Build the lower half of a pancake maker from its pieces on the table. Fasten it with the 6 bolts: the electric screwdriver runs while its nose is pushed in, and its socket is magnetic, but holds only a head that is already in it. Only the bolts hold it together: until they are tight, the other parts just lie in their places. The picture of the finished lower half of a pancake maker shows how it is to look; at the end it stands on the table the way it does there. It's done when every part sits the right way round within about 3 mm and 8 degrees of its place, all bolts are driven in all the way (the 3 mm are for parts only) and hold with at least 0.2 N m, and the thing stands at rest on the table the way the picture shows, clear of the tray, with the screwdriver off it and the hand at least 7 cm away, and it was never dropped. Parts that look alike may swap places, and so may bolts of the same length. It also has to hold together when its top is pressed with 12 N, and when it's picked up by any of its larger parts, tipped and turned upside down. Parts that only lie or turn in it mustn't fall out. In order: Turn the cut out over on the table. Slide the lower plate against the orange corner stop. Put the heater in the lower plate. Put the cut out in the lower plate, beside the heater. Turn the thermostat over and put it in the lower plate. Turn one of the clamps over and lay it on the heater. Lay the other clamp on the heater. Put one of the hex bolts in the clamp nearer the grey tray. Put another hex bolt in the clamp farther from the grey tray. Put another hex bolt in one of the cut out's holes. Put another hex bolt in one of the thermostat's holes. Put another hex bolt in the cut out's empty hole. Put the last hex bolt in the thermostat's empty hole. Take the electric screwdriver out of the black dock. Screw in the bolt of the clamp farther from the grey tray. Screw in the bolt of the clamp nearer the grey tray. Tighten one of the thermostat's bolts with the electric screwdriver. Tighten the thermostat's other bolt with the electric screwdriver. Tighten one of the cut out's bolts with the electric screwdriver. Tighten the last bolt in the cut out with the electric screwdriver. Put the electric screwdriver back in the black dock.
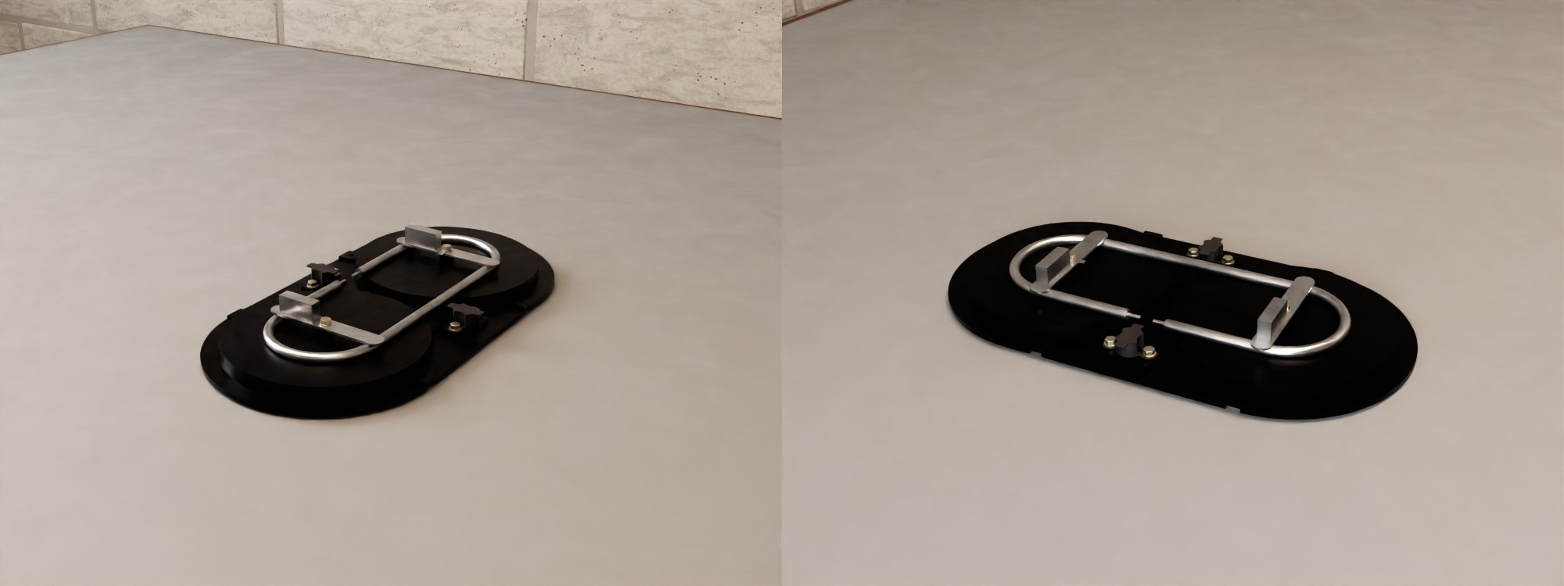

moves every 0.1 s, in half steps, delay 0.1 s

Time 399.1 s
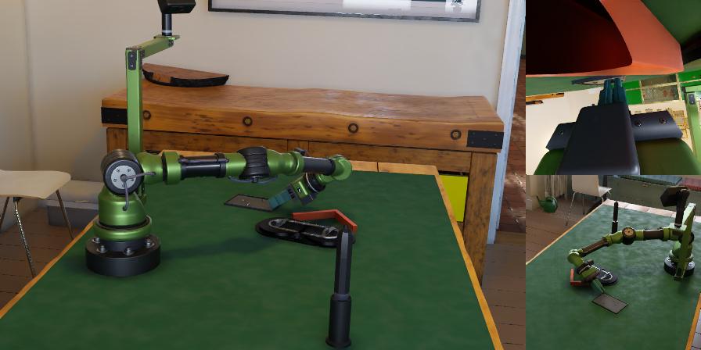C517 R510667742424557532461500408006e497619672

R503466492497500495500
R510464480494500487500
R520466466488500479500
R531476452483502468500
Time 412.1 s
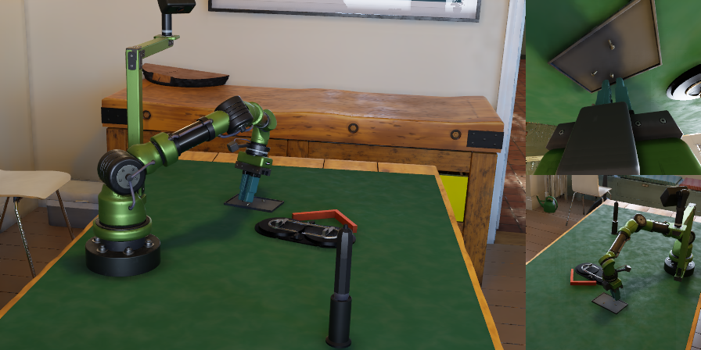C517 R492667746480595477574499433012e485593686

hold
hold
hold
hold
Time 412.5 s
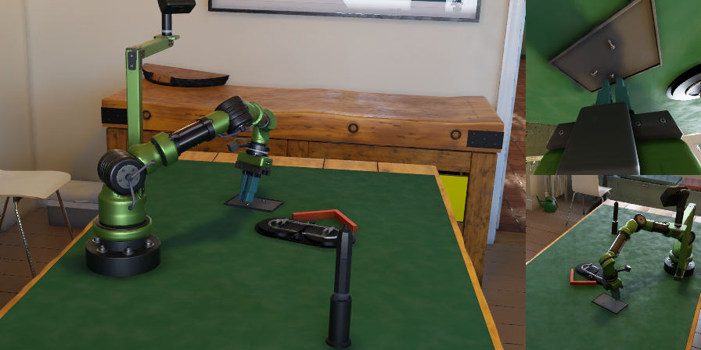C517 R492667746480595477574500433012e485593686

hold
hold
hold
hold
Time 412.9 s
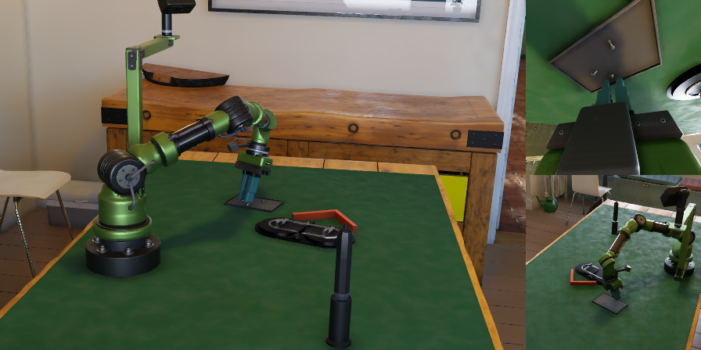C517 R492667746480595477574500433012e484593686

hold
hold
hold
hold
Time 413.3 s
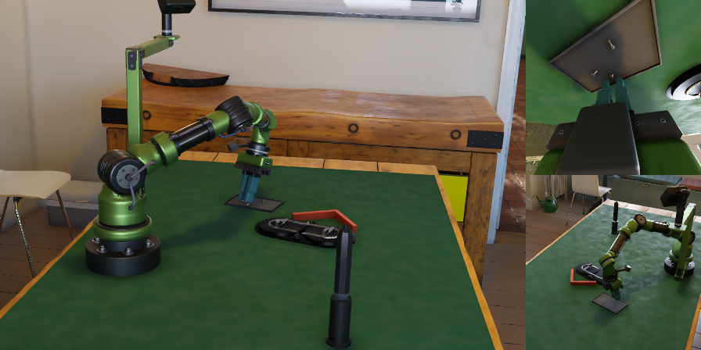C517 R492667746480595477574500433012e484593686

hold
hold
R500502500
R503506501
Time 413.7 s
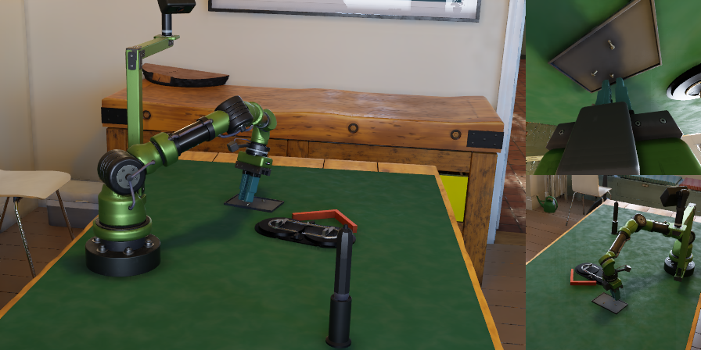C517 R492667746480595477574500433012e484593686

R504512503
R502514504
R501512502
hold
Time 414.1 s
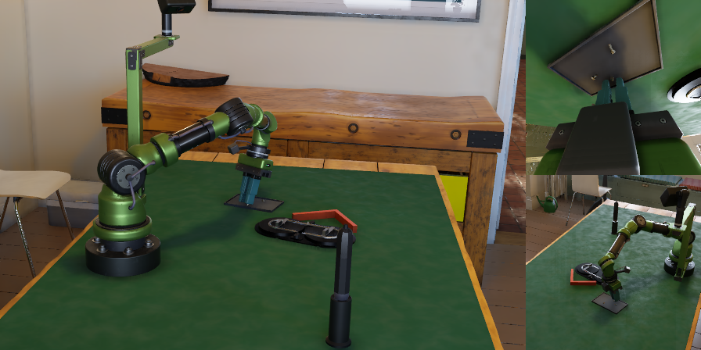C517 R492669747480595477574500433012e485595687

hold
R500500500500500500488
hold
hold
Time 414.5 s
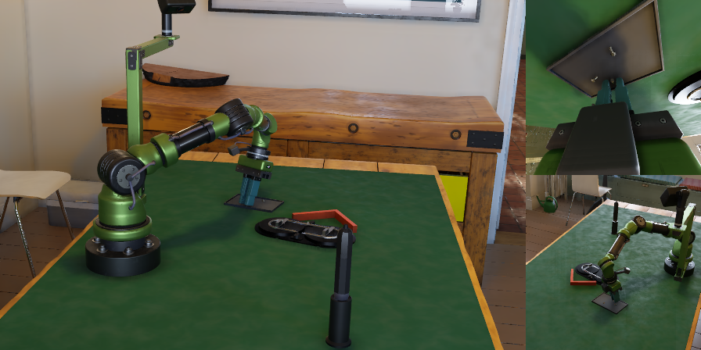C517 R492670747480595477574500433012e485595687

hold
hold
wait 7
R502494499
R504488500501504497500
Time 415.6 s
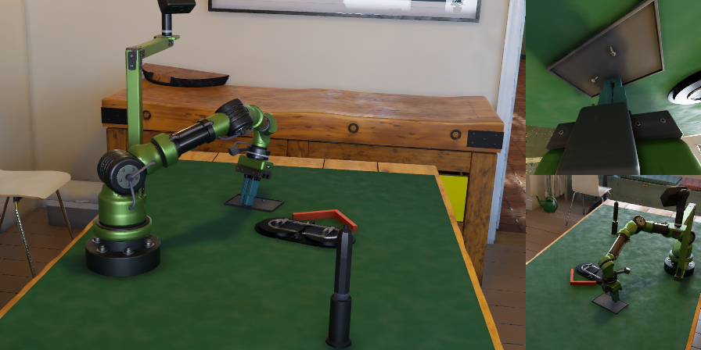C517 R492670747480595477574500433006e485595687

R510484498500518491500
R515484495499536485500e507486481
R525490493500554476500
R532498489502568471500
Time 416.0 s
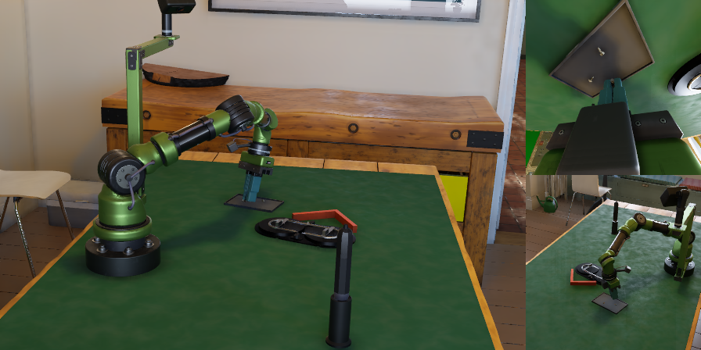C517 R495667746484597480560494421006e485592685

R537504489503576470500
R539504488507578472500e511482466
R539502488510580473500
R538502491512576474500
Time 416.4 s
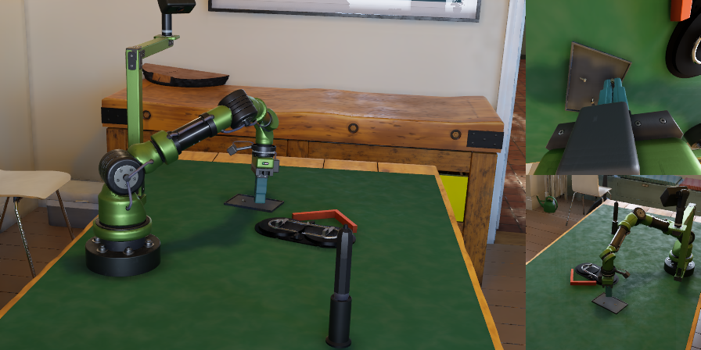C517 R503668743497599489508489401006e487588679

R534506493512566479500e506490475
R528508493510550484500
R516510497507530492500
R504510500503512496500
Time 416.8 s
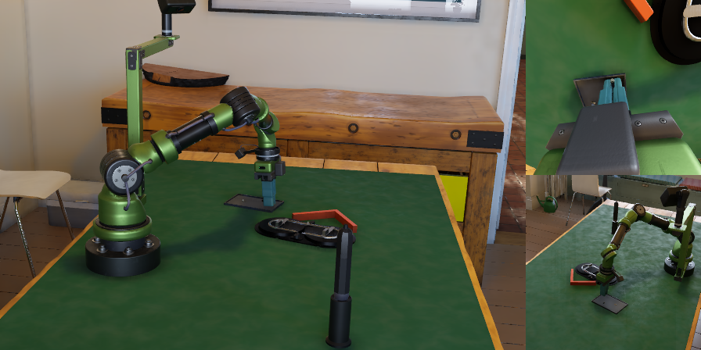C517 R509669742507600496464499407006e488585673

hold
R500502500
R500500500500500500500
hold
R500500500
hold
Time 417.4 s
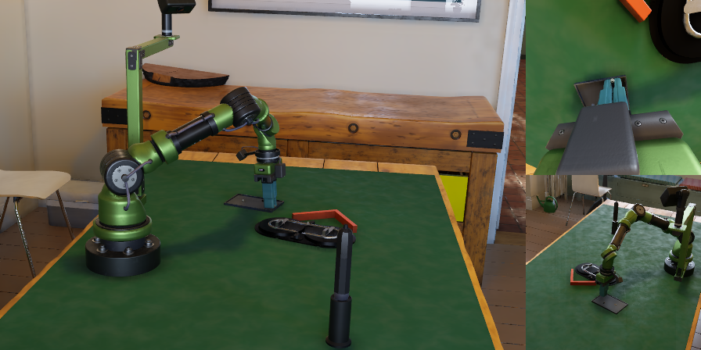C517 R510670742508600497462500408006e489585673

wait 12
R500502500
R499504503
hold
R500500500500500500514
R500500500500502500506
R500500500
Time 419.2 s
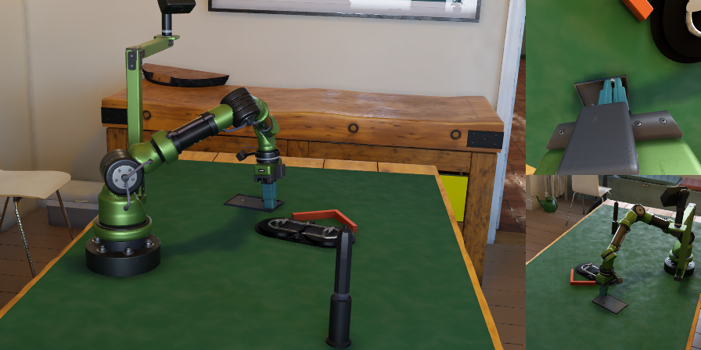C517 R510670742508600496462500408006e489586673

R500500500500500500500
hold
R500500500
hold
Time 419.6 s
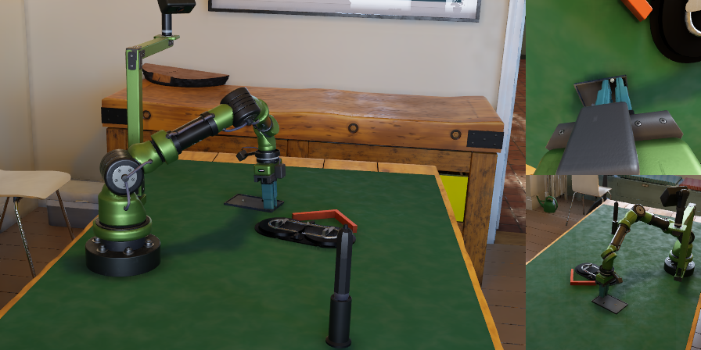C517 R510670742508600496461500408012e489586673

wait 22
R500500500501500502500
R500498500505500511500
R500498500510500522500
R502498499513500532500
R500496500515500537500
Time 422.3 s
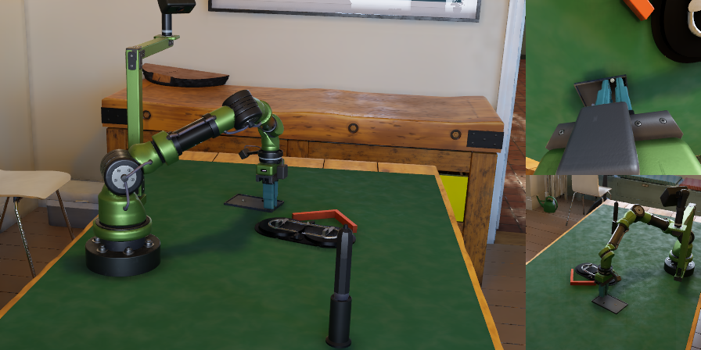C517 R510670742500600500461500408012e490587671

R499496498517500541500
R499494498518500542500
R502494499520500546500e524560484
R503496501520500546500
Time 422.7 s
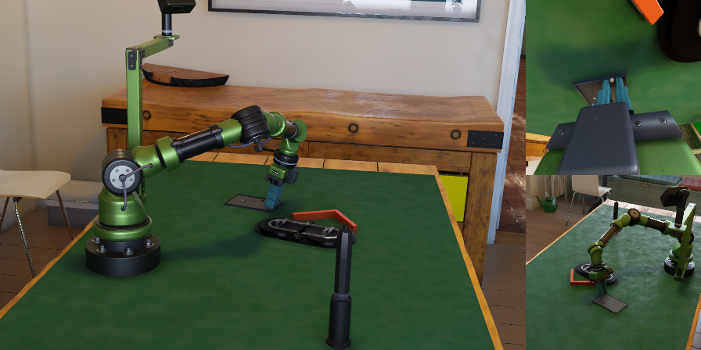C517 R509669742471595512461500408012e495596666

R502498499519500544500
R500496500520500543500
R502496499519500540500
R502496499515498537500
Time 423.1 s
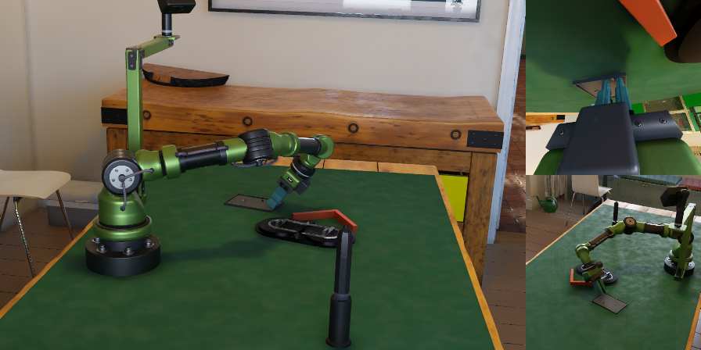C517 R510668742442578524461500408012e498609666

R500496500513498532500
R500498500510500526500
R500500500507500514500
R500500500502500504488
